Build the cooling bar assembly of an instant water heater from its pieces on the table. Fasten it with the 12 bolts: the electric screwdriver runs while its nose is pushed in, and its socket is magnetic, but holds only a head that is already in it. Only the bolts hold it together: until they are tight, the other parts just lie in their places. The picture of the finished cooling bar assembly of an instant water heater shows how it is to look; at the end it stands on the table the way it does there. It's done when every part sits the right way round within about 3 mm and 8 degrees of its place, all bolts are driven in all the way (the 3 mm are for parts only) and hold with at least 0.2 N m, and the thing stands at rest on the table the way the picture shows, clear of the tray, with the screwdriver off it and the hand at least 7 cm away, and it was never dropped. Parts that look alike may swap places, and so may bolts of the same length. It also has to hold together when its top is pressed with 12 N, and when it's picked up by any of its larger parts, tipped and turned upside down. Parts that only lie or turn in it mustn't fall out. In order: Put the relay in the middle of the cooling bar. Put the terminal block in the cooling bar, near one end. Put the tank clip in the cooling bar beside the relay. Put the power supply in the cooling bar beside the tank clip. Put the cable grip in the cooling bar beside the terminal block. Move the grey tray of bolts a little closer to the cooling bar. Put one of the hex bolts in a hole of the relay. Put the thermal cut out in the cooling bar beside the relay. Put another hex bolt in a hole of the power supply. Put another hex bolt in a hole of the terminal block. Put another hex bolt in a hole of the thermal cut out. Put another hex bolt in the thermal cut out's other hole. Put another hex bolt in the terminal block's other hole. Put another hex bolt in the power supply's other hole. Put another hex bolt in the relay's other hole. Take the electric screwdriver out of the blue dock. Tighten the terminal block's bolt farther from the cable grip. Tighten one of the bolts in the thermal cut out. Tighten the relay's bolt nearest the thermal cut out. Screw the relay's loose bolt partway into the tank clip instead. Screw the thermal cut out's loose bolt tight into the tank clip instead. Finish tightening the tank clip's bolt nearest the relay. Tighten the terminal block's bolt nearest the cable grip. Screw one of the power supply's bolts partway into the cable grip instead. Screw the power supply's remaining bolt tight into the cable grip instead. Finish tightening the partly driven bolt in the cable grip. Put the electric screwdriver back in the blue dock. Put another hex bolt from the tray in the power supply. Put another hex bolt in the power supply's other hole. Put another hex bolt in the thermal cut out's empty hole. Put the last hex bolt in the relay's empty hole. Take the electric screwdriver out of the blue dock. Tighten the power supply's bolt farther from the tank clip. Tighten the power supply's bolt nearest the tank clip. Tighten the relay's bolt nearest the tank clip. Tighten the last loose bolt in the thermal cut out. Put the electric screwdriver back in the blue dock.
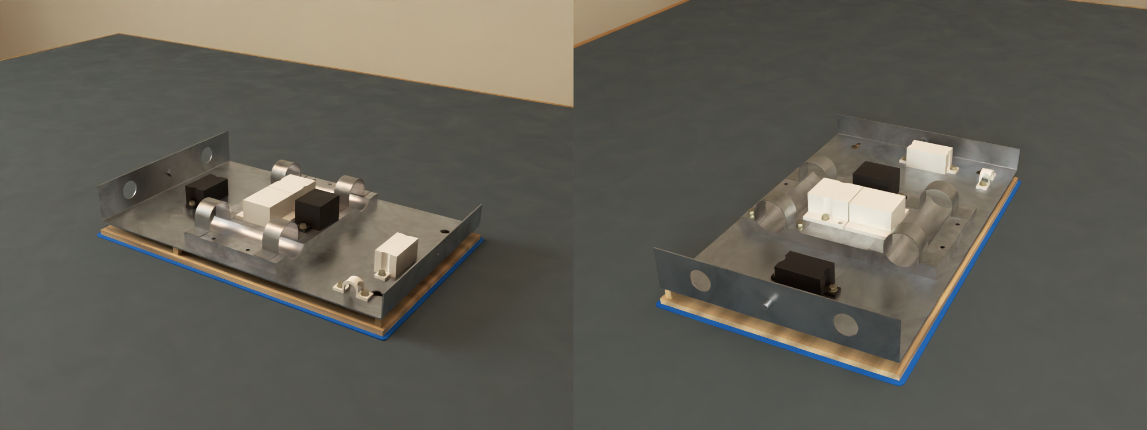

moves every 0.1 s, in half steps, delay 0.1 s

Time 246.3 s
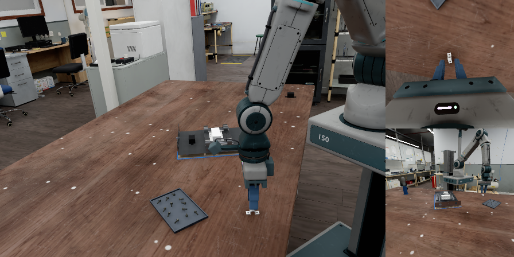C524 R526620394500600499509501600024e563481398

R500522500500496500500
R500522500502496500500
R500518500
R500516500
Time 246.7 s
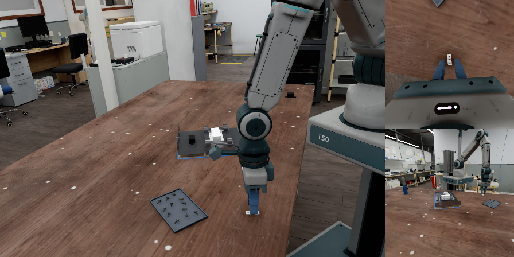C524 R527623394501600500506500600024e560484397

R500512502
hold
hold
hold
